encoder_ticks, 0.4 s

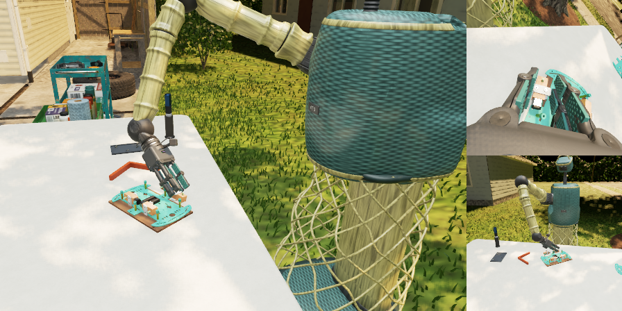R joints 118 17 17 103 25 -48 20, 627 -55 55, -39 67 -64, 73 64 23, 33. Torso joints 630. Base. Camera 777 937 599, -29 -87 -40, -95 31 3
3387,2246,2247,3221,2328,1504,2273,33,630,0,0,2048

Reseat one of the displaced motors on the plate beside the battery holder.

3423,2250,2270,3233,2311,1496,2247,14,630,0,0,2048
